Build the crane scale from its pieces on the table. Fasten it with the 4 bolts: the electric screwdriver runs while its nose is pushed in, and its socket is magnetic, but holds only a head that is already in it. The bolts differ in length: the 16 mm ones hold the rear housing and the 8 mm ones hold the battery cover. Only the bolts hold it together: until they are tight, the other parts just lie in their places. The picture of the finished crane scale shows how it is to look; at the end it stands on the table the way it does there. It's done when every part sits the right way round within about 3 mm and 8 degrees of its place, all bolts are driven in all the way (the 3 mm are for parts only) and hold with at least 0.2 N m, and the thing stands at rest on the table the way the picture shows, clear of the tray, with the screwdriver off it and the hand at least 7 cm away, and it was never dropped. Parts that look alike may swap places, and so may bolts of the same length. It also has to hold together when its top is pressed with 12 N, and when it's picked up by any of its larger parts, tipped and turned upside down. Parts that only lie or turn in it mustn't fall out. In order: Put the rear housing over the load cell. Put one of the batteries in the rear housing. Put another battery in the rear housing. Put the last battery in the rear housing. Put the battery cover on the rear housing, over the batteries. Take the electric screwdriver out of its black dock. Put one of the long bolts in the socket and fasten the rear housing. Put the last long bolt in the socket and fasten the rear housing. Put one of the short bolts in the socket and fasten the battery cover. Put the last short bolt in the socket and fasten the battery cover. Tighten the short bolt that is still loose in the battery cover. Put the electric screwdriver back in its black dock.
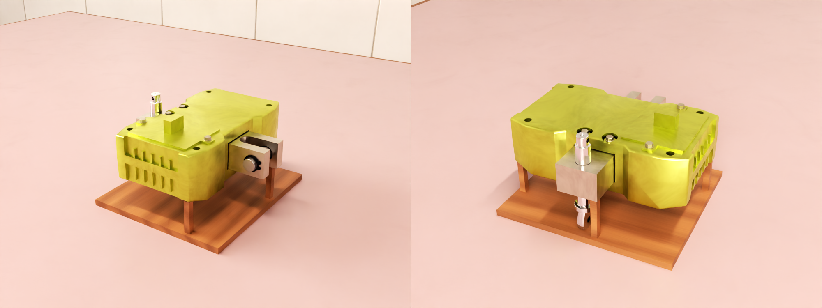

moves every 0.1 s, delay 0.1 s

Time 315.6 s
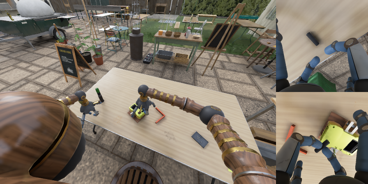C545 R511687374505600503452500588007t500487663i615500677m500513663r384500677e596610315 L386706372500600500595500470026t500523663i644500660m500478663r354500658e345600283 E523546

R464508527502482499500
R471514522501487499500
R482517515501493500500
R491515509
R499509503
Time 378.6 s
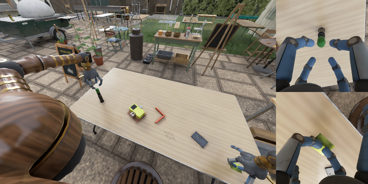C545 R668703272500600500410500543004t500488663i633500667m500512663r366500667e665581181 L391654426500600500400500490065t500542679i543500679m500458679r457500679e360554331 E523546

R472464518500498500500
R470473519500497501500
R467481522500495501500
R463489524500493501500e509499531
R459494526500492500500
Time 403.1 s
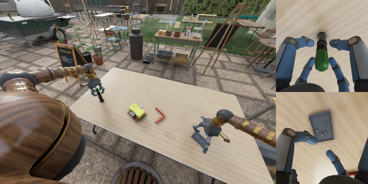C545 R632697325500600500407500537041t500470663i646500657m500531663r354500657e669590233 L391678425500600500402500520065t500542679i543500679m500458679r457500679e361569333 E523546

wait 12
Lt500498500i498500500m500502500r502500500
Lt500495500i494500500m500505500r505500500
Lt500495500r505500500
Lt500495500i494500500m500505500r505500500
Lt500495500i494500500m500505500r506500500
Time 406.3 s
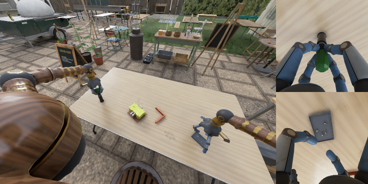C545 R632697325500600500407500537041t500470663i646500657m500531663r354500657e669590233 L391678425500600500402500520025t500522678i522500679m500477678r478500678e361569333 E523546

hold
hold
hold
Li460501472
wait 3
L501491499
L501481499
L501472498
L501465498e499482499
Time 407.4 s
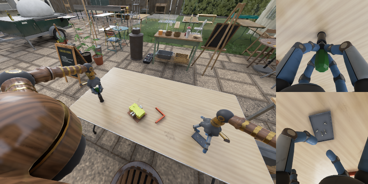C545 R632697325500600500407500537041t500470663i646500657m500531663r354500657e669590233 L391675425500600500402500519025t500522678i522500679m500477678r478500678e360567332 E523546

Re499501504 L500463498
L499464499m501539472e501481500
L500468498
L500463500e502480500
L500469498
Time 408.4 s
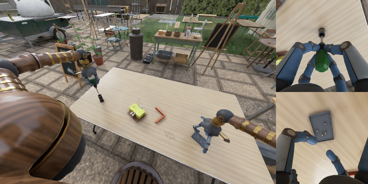C545 R632697325500600500407500537041t500470663i646500657m500531663r354500657e669590233 L391647425500600500402500519025t500522678i522500679m500477678r478500678e358551328 E523546

hold
hold
hold
hold
hold
hold
hold
hold
hold
hold
hold
hold
Lt500475484
hold
hold
Lr539501472
hold
hold
hold
hold
hold
hold
Li461500473
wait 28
Lm501539471
hold
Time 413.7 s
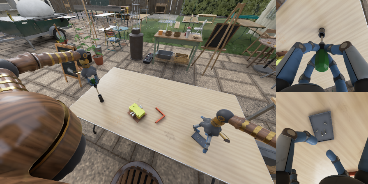C545 R632697325500600500407500537041t500470663i646500657m500531663r354500657e669590233 L391647425500600500402500519025t500522678i523500679m500477678r478500678e358551328 E523546

hold
Lm501539472
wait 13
Lt501474484
Lt501474484
R500500499500504500500 L504497497500501500500e503498504
R500501498500513500500 L514496494500503500500
R501503497500523500500 L526494490500506500500e504494504
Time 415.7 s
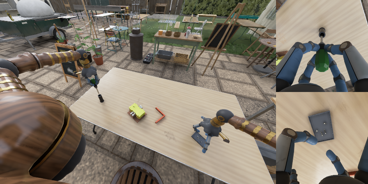C545 R632698325500600500409500542041t500470663i646500657m500531663r354500657e669591233 L392647424500600500402500521025t500522678i523500679m500477678r478500678e359551328 E523546

R501505495500533500500 L538491486500509500500
R501506495500540500500 L545488485500511500500e508492508
R501507495500544500500e494523492 L548489485500512500500
R501507495500545500500 L549490485500512500500t501474483
R501507496500545500500 L550491484500511499500t501474483e513495514
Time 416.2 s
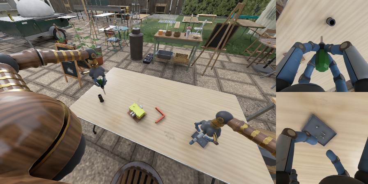C545 R633701324500600499458500591041t500470663i646500657m500531663r354500657e667600229 L414643418499600500408499539025t500522678i522500679m500477678r478500678e361547331 E523546

R501507496500545500500e492525492 L550491484499512499500t501474483
R502507495500545500500 L548490485499512500500
R502507495500544499500 L548491485500512500500e516497518
R501508495500542499500 L548493483500512499500t501474483i461500474e517497518
R501506497500537500500 L548492483499512499500t501474483
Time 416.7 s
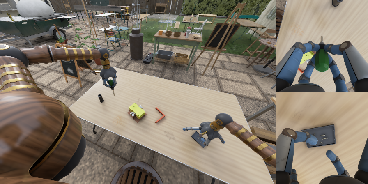C545 R634705321500600500542501591041t500470663i646500657m500531663r354500657e662614223 L441639410499600500419499558025t500522678i522500679m500477678r478500678e368543338 E523546

R501504498501529500500 L548492483499511499500t501474483e522498520
R500502498500519500500 L549491483500511499500t501474483
R500500499500509499500 L548490484500512500500t501474483e526498521
L548491484500512500500t501474483i461500473
R500500499 L548492485500512499500t501474483e530499522
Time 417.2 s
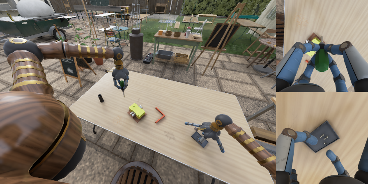C545 R634706321500600500574500568041t500470663i646500657m500531663r354500657e657623220 L467635402499600500434500575025t500522678i522500679m500477678r478500678e379541348 E523546

L547492484500512499500t501474483
L547491484500512500500t501474483e533499521
L548491483499512500500t501474483
L549490484499512499500t501474483e538499520
L549491484500512499500t501474483
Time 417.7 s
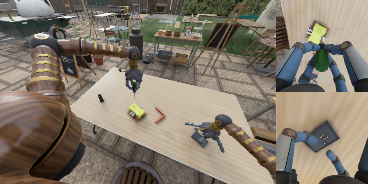C545 R634706321500600500573500568041t500470663i646500657m500531663r354500657e657623220 L494631394499600499453500588025t500522678i522500679m500477678r478500678e396540359 E523546

L548490483500511499500t501474483e540500518
L548491482500511499500t501474483
L547491483500512499500t501474483e543501515
L546491484500512500500t501474483
L544490485501511500500t501474483e543500510
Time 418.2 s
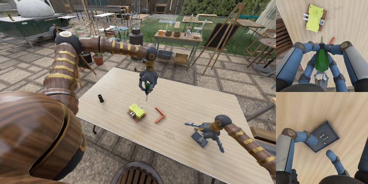C545 R634707321500600500573500568041t500470663i646500657m500531663r354500657e657623220 L520628385500600499474501596025t500522678i522500679m500477678r478500678e417540368 E523546

L540491486501510499500t501474483
L530492488500508499500t501474483
L519494492500505499500t501474483e521501503
L508497496t501474483
Lt501474483r539501472
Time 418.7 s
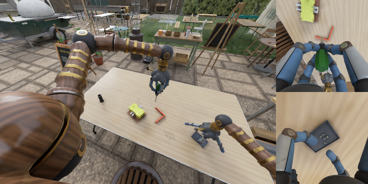C545 R634707321500600500573500568041t500470663i646500657m500531663r354500657e656623219 L538624380500600500488500599025t500522678i522500679m500477678r478500678e434539372 E523546

Lt501474483
Lt501474483
Lt501474483
Lt501474483
Lt501474483
Lt501474483
Lt501474483
Lt501474483
Lt501474483
Lt501474483
Lt501474483
Lt501474483
Lt501474483
Lt501474483
Lt501474483
Lt501474483
Lt501474483m500539472
Lt501474483
Lt501474483
Lt501474483
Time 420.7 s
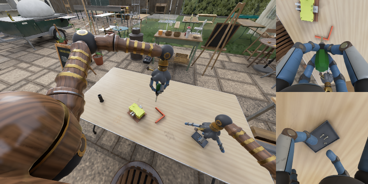C545 R634706321500600500573500568041t500470663i646500657m500531663r354500657e657623219 L538624380500600500488500599025t500522678i522500679m500477678r478500678e434539372 E523546

Lt501474483
Lt501474483
Lt501474483
Lt501474483
Lt501474483
Lt501474483
Lt501474483
Lt501474483
Lt501474483r539502472
Lt501474483
Lt501474483
Lt501474483r539501472
Lt501474483
Lt501474483
Lt501474483
Lt501474483
Lt501474483
Lt501474483
Lt501474483
Lt501474483i461501473
Lt501474483
Lt501474483
Lt501474483
Lt501474483
Lt501474483
Lt501474483
Lt501474482
Lt501474482
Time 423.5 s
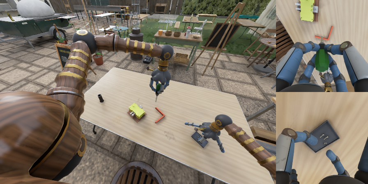C545 R634706321500600500573500568041t500470663i646500657m500531663r354500657e657623219 L538624380500600500488500599025t500522678i522500679m500477678r478500678e434539372 E523546

Lt501474483
Lt501474483
Lt501474483
Lt501474483
Lt501474483
Lt501474483
Lt501474483
Lt501474483
Lt501474483
Lt501474483
Lt501474483
Lt501474483
Lt501474483
Lt501474483
R495503498 Lt501474483
R490508495e497504501 Lt501474483
R487511494 Lt501474483
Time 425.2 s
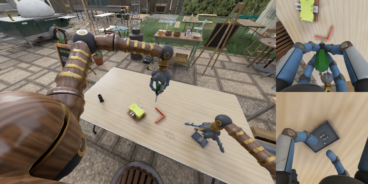C545 R634707320500600500573500568041t500470663i646500657m500531663r354500657e656623219 L538624380500600500488500599025t500522678i522500679m500477678r478500678e434539372 E523546

R487512494500501500500 Lt501474483
R489511495 Lt501474483
R493509496 Lt501474483
R496507497 Lt501474483
R498506499 Lt501474483
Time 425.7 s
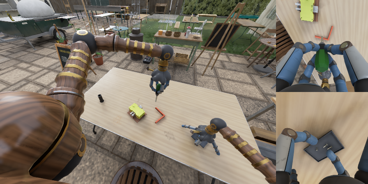C545 R628714318500600500574500567041t500470663i646500657m500531663r354500657e654627218 L538624380500600500488500599025t500522678i522500679m500477678r478500678e434539372 E523546

R499504500 Lt501474483
R499502500 Lt501474483
R498501501 Lt501474483
R497500501 Lt501474483
R497499502 Lt501474483
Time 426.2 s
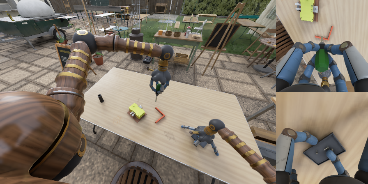C545 R628716318499600500574500567041t500470663i646500657m500531663r354500657e653628218 L538624380500600500488500599025t500522678i522500679m500477678r478500678e434539372 E523546

R497499502 Lt501474483
R496499502 Lt501474483
R496499502 Lt501474483
R496499503 Lt501474483
R496499503e501499507 Lt501474483
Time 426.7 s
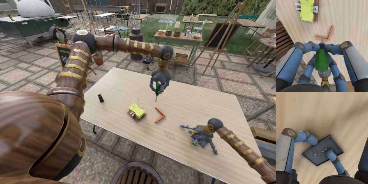C545 R626716319500600500574500567041t500470663i646500657m500530663r354500657e653629220 L538624380500600500488500599025t500522678i522500679m500477678r478500678e434539372 E523546

R496499503 Lt501474483r539500472
R496499503 Lt501474483
R497498502 Lt501474483
R498495501t500501500m500499500 Lt501474483i461501473
R499492500t500502499m500498499r501500501 Lt501474484
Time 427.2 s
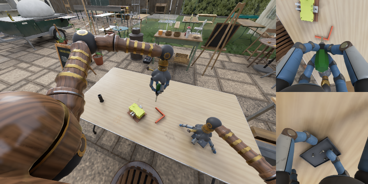C545 R625716321500600500574500567041t500470663i646500657m500530663r354500657e653628222 L538624380500600500488500599025t500522678i522500679m500477678r478500678e434539372 E523546

R501491501t500504497i499500502m500494497r505500504 Lt501474484
R506490503t500509495i497500503m500487493r507500506 Lt501474484
R511489506t500513492i492500506m500481488r508500506 Lt502474483r538501472
R515489508t500512493i491500508m500483489r508500506 Lt502474483
R515489508t500511494i491500507m500485490r508500506 Lt502474483
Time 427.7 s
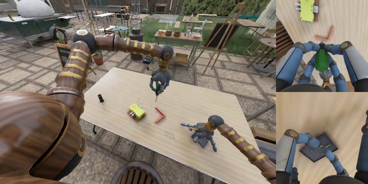C545 R629711324500600500574500567014t500482656i638500665m500515654r361500663e655626224 L538624380500600500488500599025t500522678i522500679m500477678r478500678e434539372 E523546

R513489507t500506499i493500505m500493498r508500505 Lt502474483r538501473
R512490506t500507498m500492498r508500505e504491507 Lt502474483
R508493504t500507499m500493499r508500505 Lt502474483
R503496502t500508497m500491496r508500505 Lt502474483
Rt500509496m500490495r509500505 Lt502474483
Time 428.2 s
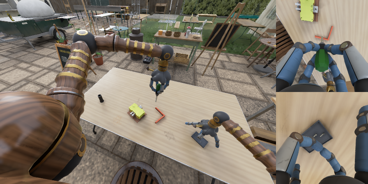C545 R635707327499600500574501567000t500490655i627500672m500506651r372500671e656623226 L538625380500600500488500599025t500522678i522500679m500478678r478500678e434539372 E523546

Rr509500504 Lt502474483
Rt500508496m500491495r507500503 Lt502474483
Rt500494506i507500495m500509509r497500498 Lt502474483
Rt500494505i516500488m500508508r477500486 Lt502474483
Rt500495504 Lt502474483
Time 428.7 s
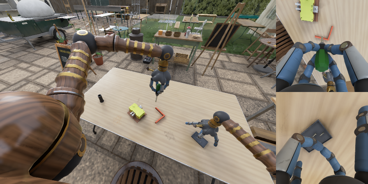C545 R635707327500600500574500567000t500491659i627500672m500506656r382500676e656623226 L538625380500600500488500599025t500522678i522500679m500478678r478500678e434539372 E523546

Rr483500489 Lt502474483
Rr489500492 Lt502474483
Ri505500496 Lt502474483
Ri505500496 Lt502474483m500538472
Ri505500496 Lt502474483
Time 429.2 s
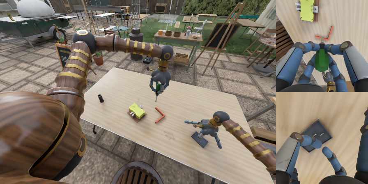C545 R635707327500600500574500567008t500486663i641500662m500514663r356500659e656623226 L538625380500600500488500599025t500522678i522500679m500478678r478500678e434539372 E523546

Rr499500499 Lt502474483
Lt502474483
Lt502474483
Lt502474483
Lt502474483
Lt502474483i460500472
Lt502474483r538502473
Lt502474483
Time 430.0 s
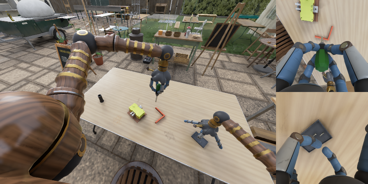C545 R635707327500600500574500567008t500486663i646500658m500514663r354500657e656623226 L538625380500600500488500599025t500522678i522500679m500478678r478500678e434539372 E523546

Lt502474483
Lt502474483r538501473
Lt502474483
Lt502474483
Lt502474483
Lt502474483
Lt502474483m500538473
Lt502474483
Lt502474483
Lt502474483
Lt502474483
Lt502474483
Lt502474483
Lt502474483
Lt502474483
Lt502474483
Lt502474483
Lt502474483
Lt502474483
Lt502474483
Lt502474483
Lt502474483
Lt502474483
Lt502474483
Lt502474483
Lt502474483
Lt502474483
Lt502474483
Lt502474483
Lt502474483
Lt502474483
Lt502473483
Lt502473483
Lt502474483i460501472r538501474
Lt502474483
Lt502473483
Lt502473483
Lt502473483
Lt502473483
Lt502473483
Lt502473483
Lt502473483
Lt502473483
Lt502473483
Lt502473483
Lt502473483
Lt502473483
Lt502473483
Lt502473483
Lt502473483
Lt502473483
Lt502473483
Lt502473482
Lt502473482
Lt502473483
Lt502473483
Lt502473483i460501471
Lt502473482
Lt502473482
Lt502473483
Lt502473483
Lt502473483
Lt502473483
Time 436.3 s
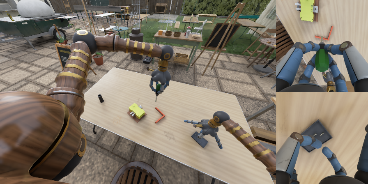C545 R635707327500600500574500567008t500486663i646500658m500514663r354500657e656623226 L538625380500600500488500599025t500522678i522500679m500478678r478500678e434539372 E523546

Lt502473483
Lt502473483
Lt502473483
Lt502473483
Lt502473483
Lt502473483
Lt502473483
Lt502473483
Lt502473483
Lt502473483
Lt502473483
R496502499 Lt502473483
R491509500500499500500 Lt502473483
R488514500500498500500 Lt502473483
R488515501501498500500 Lt502473483
R491513500501498500500 Lt502473483
R495510499 Lt502473483r537501474
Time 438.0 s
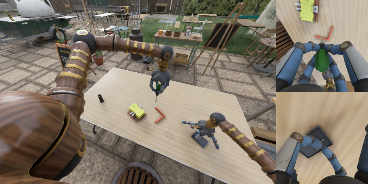C545 R631713327499600500572500569008t500486663i646500658m500514663r354500657e654626227 L538625380500600500488500599025t500522678i522500679m500478678r478500678e434539372 E523546

R498507499 Lt502473483
R498505500 Lt502473483
R499504500e500500505 Lt502473483
R499503499 Lt502473483
R499502499 Lt502473483
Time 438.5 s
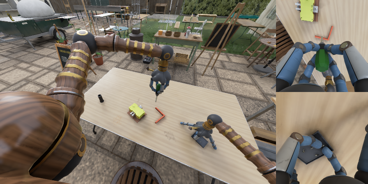C545 R630717327499600500572500570008t500486663i646500658m500514663r354500657e653627227 L538625380500600500488500599025t500522678i522500679m500478678r478500678e434539372 E523546

Lt502473483
Lt502473483
Lt502473483m500537474
Rt500499501m500501501 Lt502473483
Lt502473483
Lt502473483
Rt500502501m500498501 Lt502473483
Rt500504501m500496501 Lt502473483
Rt500505500m500495500 Lt502473483
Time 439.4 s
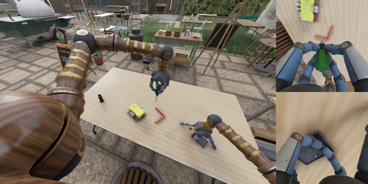C545 R630717328499600501572500570006t500487663i646500658m500513663r354500657e653627227 L538624380500600500488500599025t500522678i522500679m500478678r478500678e434539372 E523546

Rt500505500m500495500 Lt502473483
Rt500500499m500499500 Lt502473483
Rt500502499i497500503m500497498r504500503 Lt502473483
Rt500502498i493500506m500496497r507500506 Lt502473483
Ri493500506m500497498r508500506 Lt502473483
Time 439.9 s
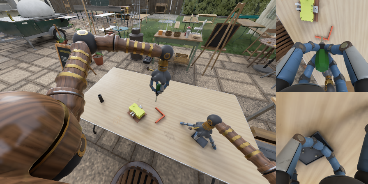C545 R630718327499600501572500570000t500492662i645500659m500508662r356500659e653627227 L538624380500600500488500599025t500522678i522500679m500478678r478500678e434539372 E523546

Ri492500506r508500506 Lt502473483
R499497499i492500506r508500506 Lt502473483
R499494499i492500506r508500505 Lt502473483
R500492499i492500505r508500505 Lt502473483
R499492499i495500503r508500505 Lt502473483
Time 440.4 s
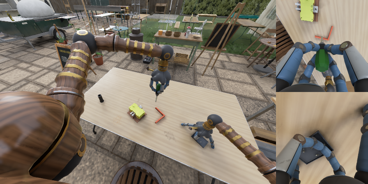C545 R630716327499600500572500570000t500492662i633500668m500508662r369500668e653627227 L538624380500600500488500599025t500522678i522500679m500478678r478500678e434539372 E523546

Ri497500502r506500504 Lt502473483
R499497499i496500502 Lt502473483
Lt502473483
Ri497500501 Lt502473482
R499499500i498500501 Lt502473482
Rr501500500 Lt502473483
Lt502473483
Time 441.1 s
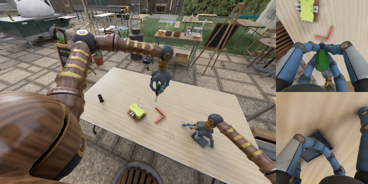C545 R630715327499600501572500570000t500492662i624500673m500508662r376500673e654627227 L538624380500600500488500599025t500522678i522500679m500478678r478500678e434539372 E523546

Rr499500500 Lt502473483
Rt500501500i502500499m500498499r497500499 Lt502473482
R499498500i504500497m500499499r496500498 Lt502473482
R499497500i506500497r495500497 Lt502473483
R499496499i506500496m500499499r495500496 Lt502473483i459501471
R500494499i505500497r495500496 Lt502473483
R500492499i504500497r496500497 Lt502473482
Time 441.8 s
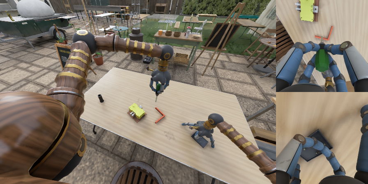C545 R630714327499600501572500570000t500493662i630500669m500508662r370500670e654626227 L538624380500600500488500599025t500522678i522500679m500478678r478500678e434539372 E523546

R499489499i504500498r496500498 Lt502473482i460501471r537500474
R499490499i503500498r497500498 Lt502473482
Ri502500499r498500499 Lt502473482
R498498500i501500499 Lt502473483
Rr498500499 Lt502473483
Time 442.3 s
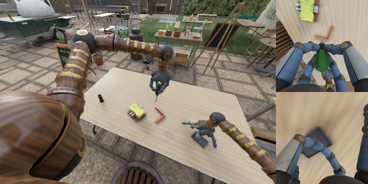C545 R630710327499600501572500570000t500493662i635500666m500508662r365500666e655625226 L538624380500600500488500599025t500522678i522500679m500477678r478500678e434539372 E523546

Rm500499500 Lt502473483
Ri501500499 Lt502473482
Lt502473482
Lt502473482
Lt502473483
Lt502473483
Lt502473483r537501474
Lt502473482
Lt502473482
